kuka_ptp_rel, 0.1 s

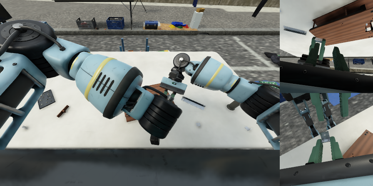R joints 90 32 -75 83 -57 101 74, 408 -118 198, -69 35 -63, 38 92 10, 20. L joints 120 2 -101 123 56 -85 101, 373 -81 244, 57 -19 -80, 41 91 7, 34. Torso joints 456. Base. Camera 159 0 605, 62 0 -78, 0 -100 0

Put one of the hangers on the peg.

R: PTP_REL {A1 0.11, A2 -0.84, A3 -0.03, A4 -0.96, A5 0.60, A6 0.30, A7 0.66}
R: GRIP(9.5)
